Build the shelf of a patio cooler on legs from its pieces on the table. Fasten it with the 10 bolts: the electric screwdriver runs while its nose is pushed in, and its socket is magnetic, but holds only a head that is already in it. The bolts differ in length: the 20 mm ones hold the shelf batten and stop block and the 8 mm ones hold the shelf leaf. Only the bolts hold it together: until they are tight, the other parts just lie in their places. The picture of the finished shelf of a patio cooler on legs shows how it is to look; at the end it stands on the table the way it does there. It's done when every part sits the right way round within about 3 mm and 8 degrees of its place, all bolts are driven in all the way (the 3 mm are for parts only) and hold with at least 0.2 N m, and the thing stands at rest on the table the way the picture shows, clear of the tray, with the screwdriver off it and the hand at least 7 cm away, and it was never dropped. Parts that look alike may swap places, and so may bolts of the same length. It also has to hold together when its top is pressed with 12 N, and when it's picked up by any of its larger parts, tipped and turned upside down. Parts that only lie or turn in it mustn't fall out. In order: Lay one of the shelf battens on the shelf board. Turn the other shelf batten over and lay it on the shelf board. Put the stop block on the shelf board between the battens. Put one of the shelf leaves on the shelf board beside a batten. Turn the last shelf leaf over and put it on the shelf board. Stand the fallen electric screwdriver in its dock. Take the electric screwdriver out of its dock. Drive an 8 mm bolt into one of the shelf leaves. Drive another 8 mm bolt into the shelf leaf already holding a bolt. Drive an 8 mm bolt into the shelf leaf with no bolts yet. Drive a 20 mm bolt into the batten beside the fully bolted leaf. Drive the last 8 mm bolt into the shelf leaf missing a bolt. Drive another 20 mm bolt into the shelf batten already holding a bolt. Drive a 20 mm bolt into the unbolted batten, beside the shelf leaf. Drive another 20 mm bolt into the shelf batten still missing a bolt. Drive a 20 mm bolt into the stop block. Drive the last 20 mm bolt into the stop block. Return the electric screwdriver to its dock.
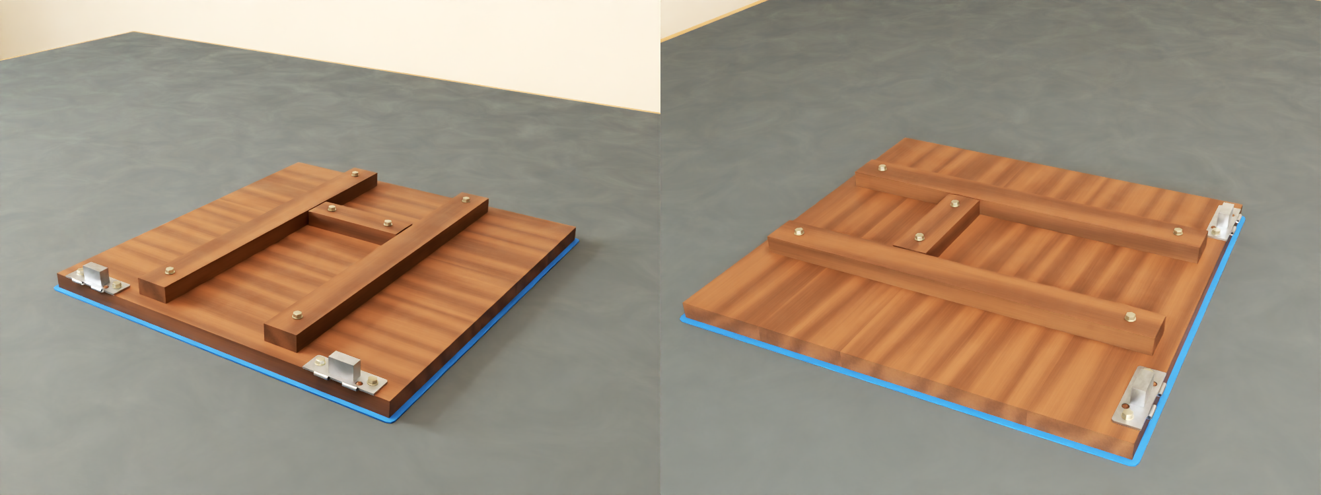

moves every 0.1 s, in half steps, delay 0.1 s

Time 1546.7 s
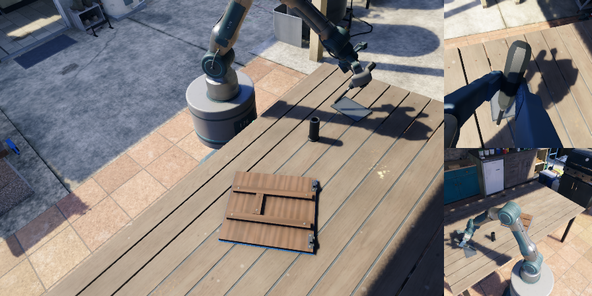C546 R617719532554584509517500401029e512607554

hold
hold
hold
hold
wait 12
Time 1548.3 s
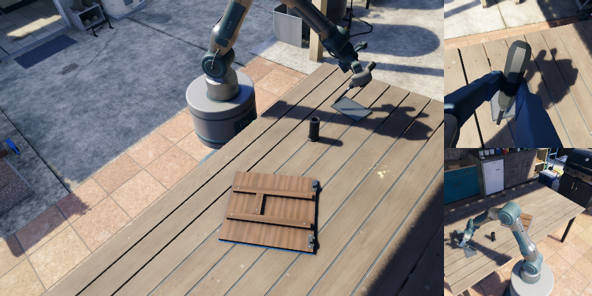C546 R617719532554584509517500401029e512607554

hold
hold
hold
hold
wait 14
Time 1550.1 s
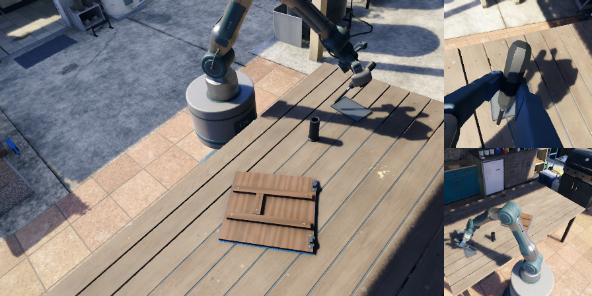C546 R617719532554584509517500401029e512607554

hold
hold
hold
hold
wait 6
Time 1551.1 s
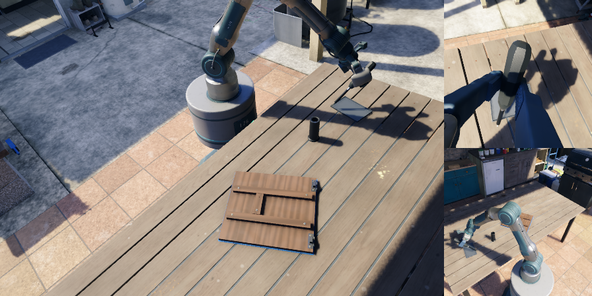C546 R617719532554584509517500401029e512607554

hold
R494488496
R490470489
R486456471499502498500
R485456444499506498500
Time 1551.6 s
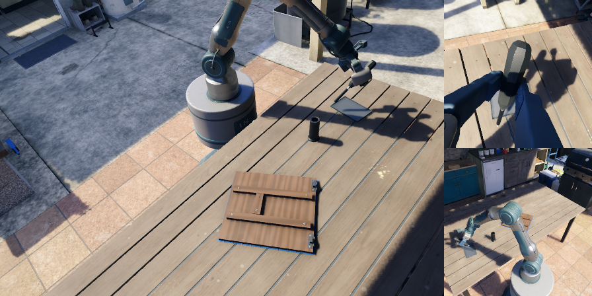C546 R616716530554584509516500401029e510606554

R486468420499506498500
R486484401499508498500
R483494394499510496500
R479494393497510497500
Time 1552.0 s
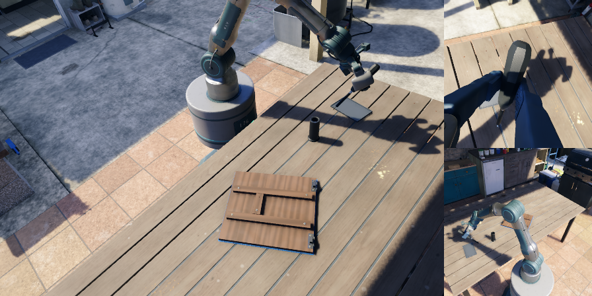C546 R614711513556583506512500401029e507606550

R471492396497508497500
R467492397497508497500
R463492396499508496500
R459492398499508498500
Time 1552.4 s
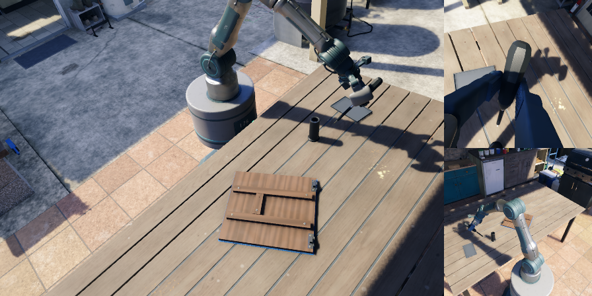C546 R608710491558581502506498400029e507608542

R452494402501508497500
R449492405501508496500
R445492407501506496500
R440494411501506496500
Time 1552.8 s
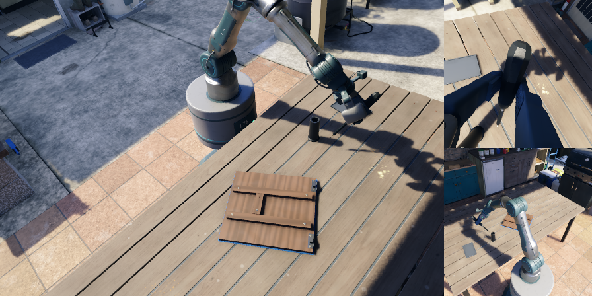C546 R599709470560580500501499400029e504610533

R438494411501506496500
R436494416503504495500
R434494419504502492500
R432494424503502490500
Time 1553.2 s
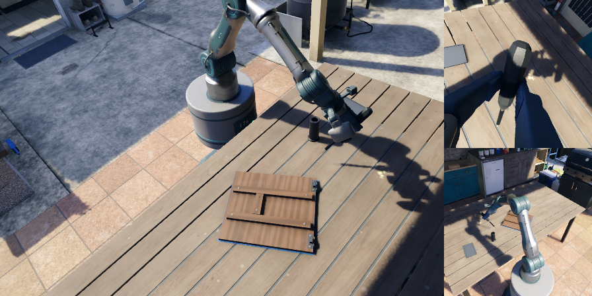C546 R586709452563578499498501400029e499613524

R427492428503502490500
R422486433505502490500
R419486441504500488500
R414482447504498486500
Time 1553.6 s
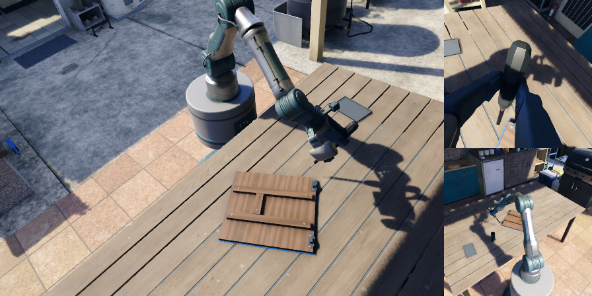C546 R571707436569572501497504400029e493616515

R412482452505496484500
R408482453504496482500
R405486456504496480500
R404486465503496478500
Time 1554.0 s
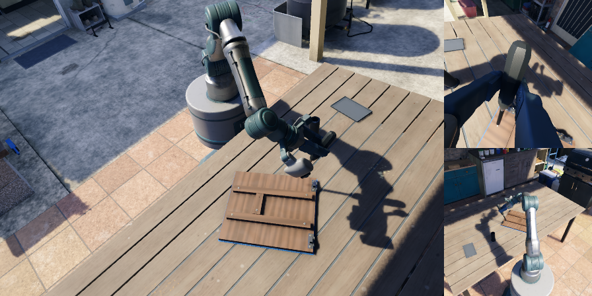C546 R552704425577563505501507400029e483620507

R400486473502494476500
R398488480500494475500
R397488482497494473500
R400490485495494474500
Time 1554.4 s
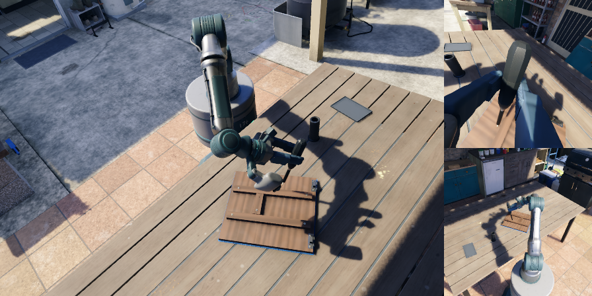C546 R531702419587548509506507400029e471625499

R403494489494494477500
R409498489493496479500
R421500491495496480500
R441498495499496484500
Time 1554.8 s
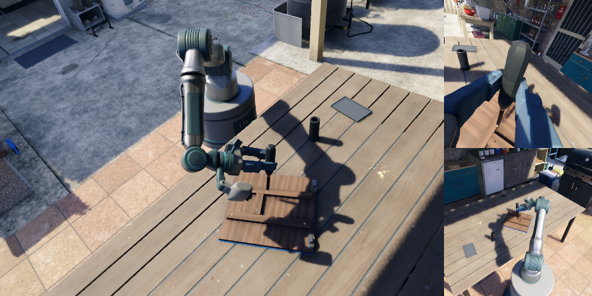C546 R511702416594534510510501401029e459632493

R463498498501498489500
R484498501
hold
hold
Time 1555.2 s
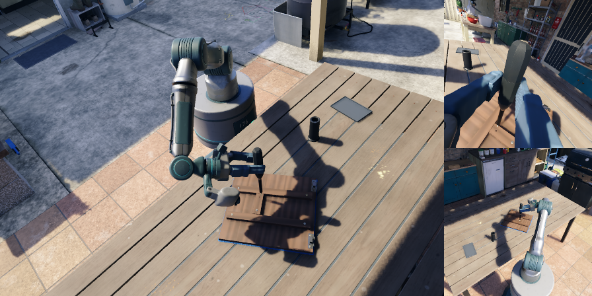C546 R504702415596527511511500401029e454637490

hold
hold
hold
hold
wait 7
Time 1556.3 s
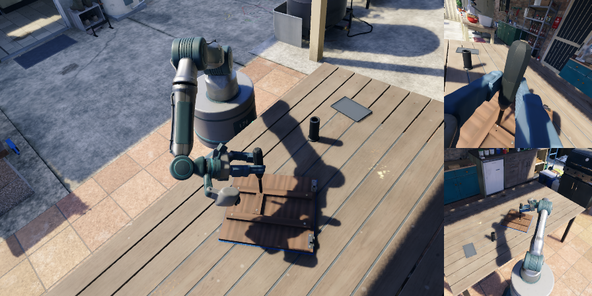C546 R504702415595528511511500401029e454637490

hold
hold
hold
R497496503
R492498501
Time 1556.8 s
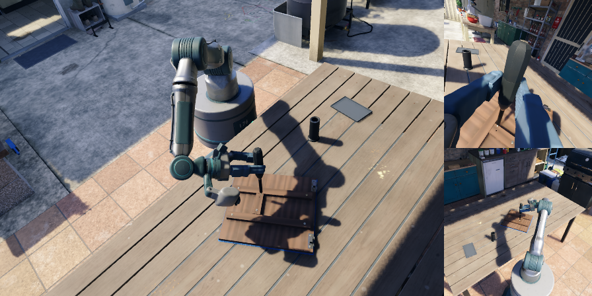C546 R504702415595528511511500401029e454637490

R489500499
R490500501
R492500503
R495502504
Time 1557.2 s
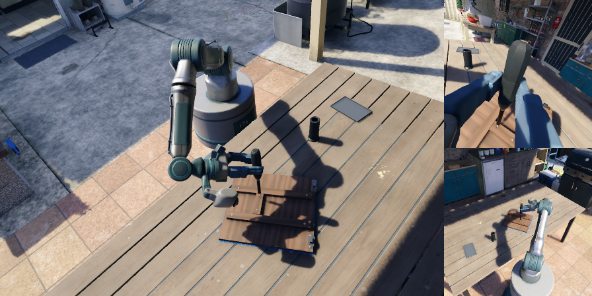C546 R502703414595528511511500401029e453638490

R499502503
R501502504
R503502503
R501502504
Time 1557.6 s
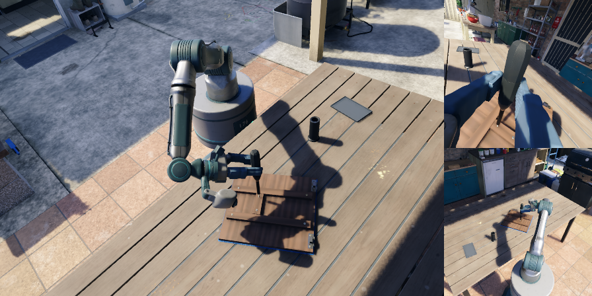C546 R502704414595528511511500401029e453638490

R501502502
R501502502
R501504502
R499506503
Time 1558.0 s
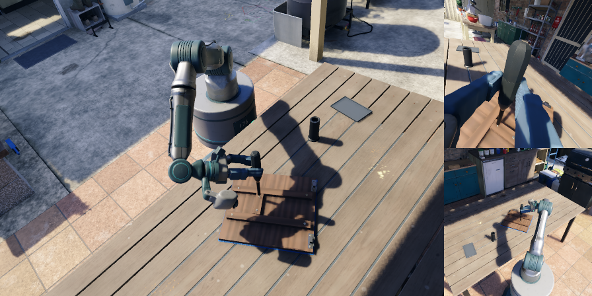C546 R502705414595528511511501401029e453639489

R499506503
R499504503
R501504504
R501506504
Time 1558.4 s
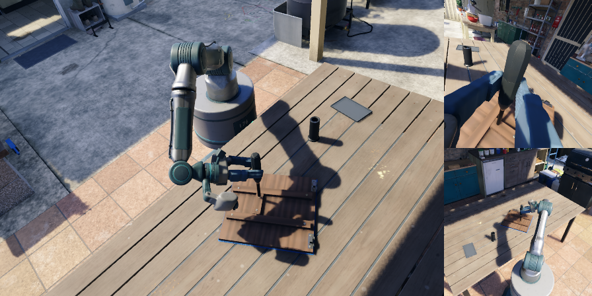C546 R502707414595528511511501401029e453640488

R499496503
hold
R501496502
hold
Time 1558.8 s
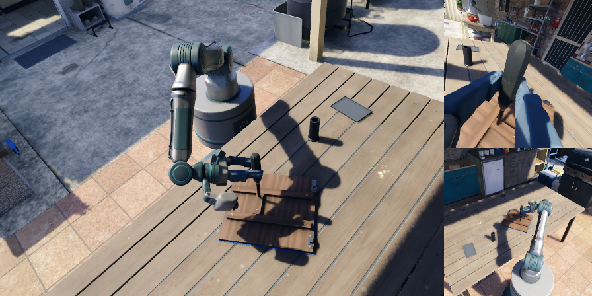C546 R502708414596528511511501401029e453640488

hold
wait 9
R499494504
hold
hold
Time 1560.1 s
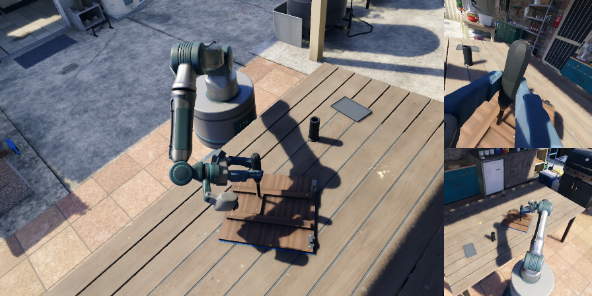C546 R502708414595528511511501401029e453640488

hold
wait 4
R499498504
R499502504
R501504502
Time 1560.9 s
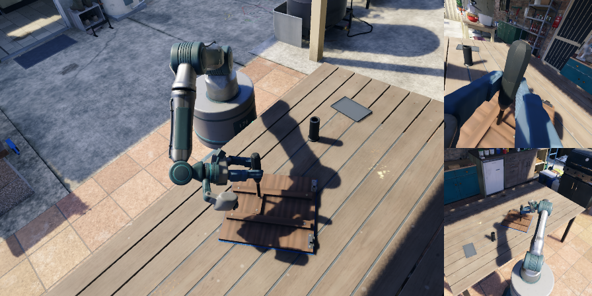C546 R502708415595528511511500401029e453640489

R501508502
hold
hold
R501504504
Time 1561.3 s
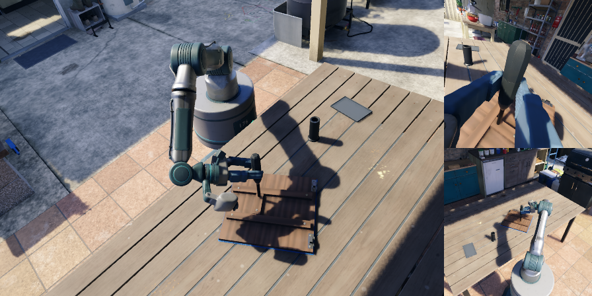C546 R502708414596527511511500401029e453640488

R501506504
hold
R501506504
hold
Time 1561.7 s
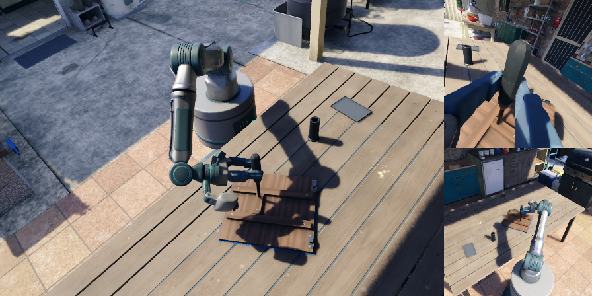C546 R502708415595528511511500401029e453641488

hold
R501506504
hold
hold
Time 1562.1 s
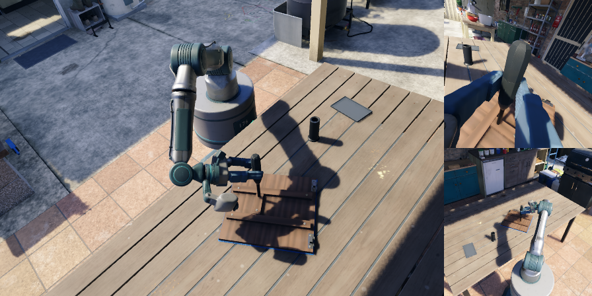C546 R502709415595528511511500401029e453641488

hold
R501506504
hold
hold
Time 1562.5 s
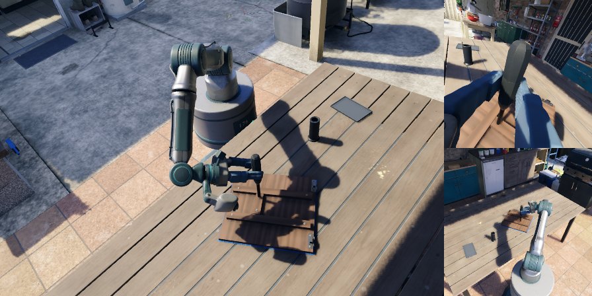C546 R502709415595528511511500401029e453641488

hold
R501506504
hold
hold
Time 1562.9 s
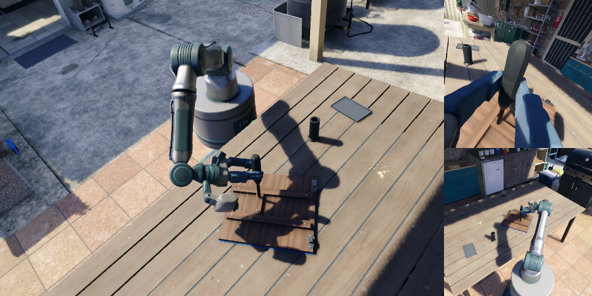C546 R502709415595528511511500401029e453641488

hold
R501506504
hold
hold
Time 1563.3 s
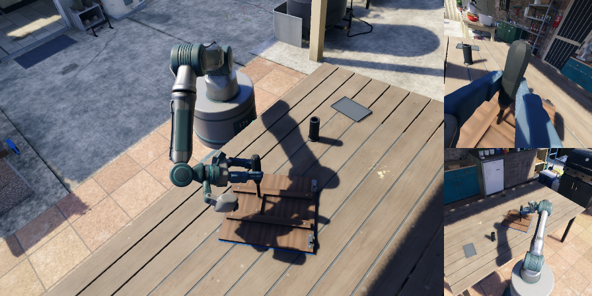C546 R502709414595528511511500401029e453641488

hold
R501506504
hold
hold
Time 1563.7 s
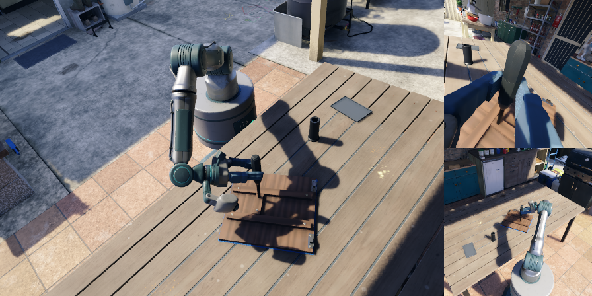C546 R502710414595528511511500401029e453641488

hold
R501506504
hold
hold
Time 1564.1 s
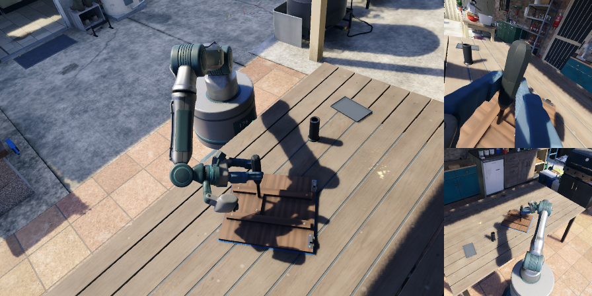C546 R502710414595528511511500401029e453641488

hold
hold
R501506504
hold
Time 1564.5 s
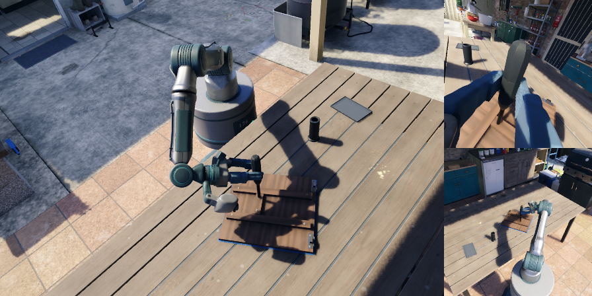C546 R502710414595528511511500401029e453641488

hold
hold
hold
R501506504
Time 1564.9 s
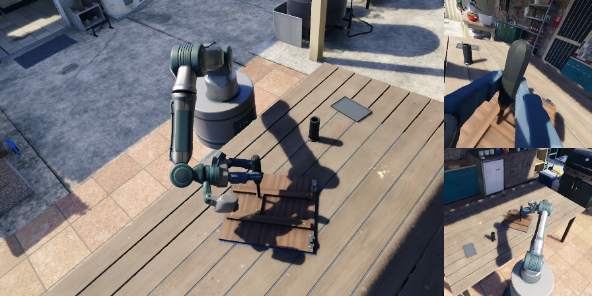C546 R502710414595528511511500401029e453641487

hold
hold
R501506504
hold
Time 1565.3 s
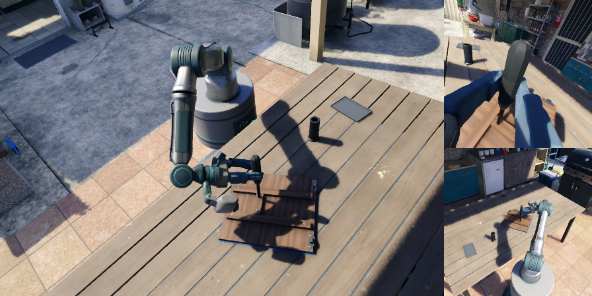C546 R502710415595527512512500401029e452642487

hold
hold
hold
hold
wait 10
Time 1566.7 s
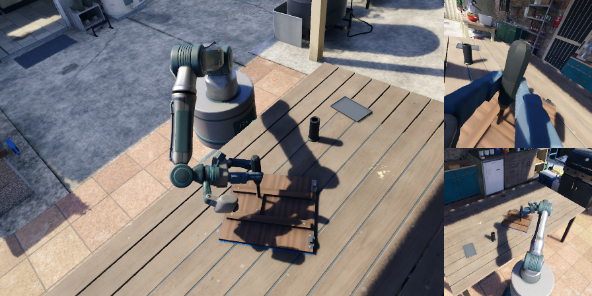C546 R502710414596527511511501401029e452642487

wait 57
R501500504
R501482504
R501462504
R502446506
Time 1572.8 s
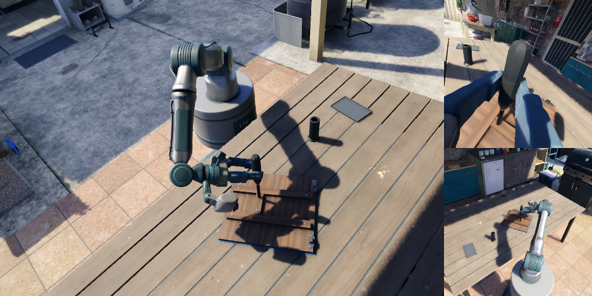C546 R502708414595528511511501401029e453641488

R501432510
R506418511
R511408515
R524410528
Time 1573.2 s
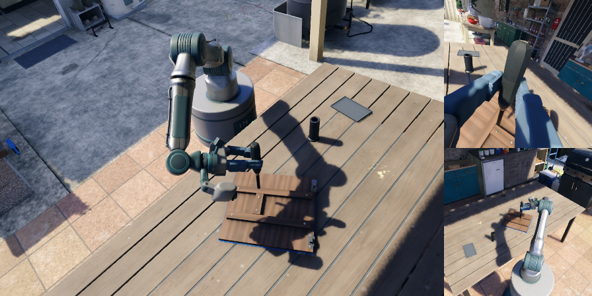C546 R503694416595528511511501401029e454634493

R536426545
R553456562
R561482574499498498500
R564496577
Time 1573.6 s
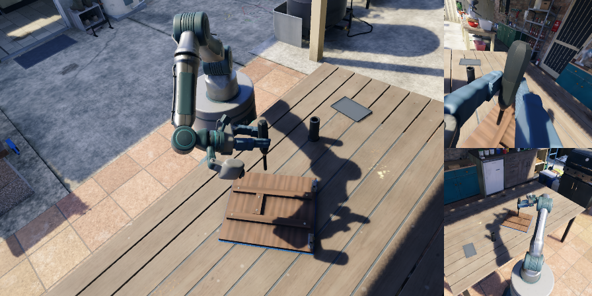C546 R511682425596528510511500401029e458622502

R565496579
R566496581500496500500
R566496583
R568496581
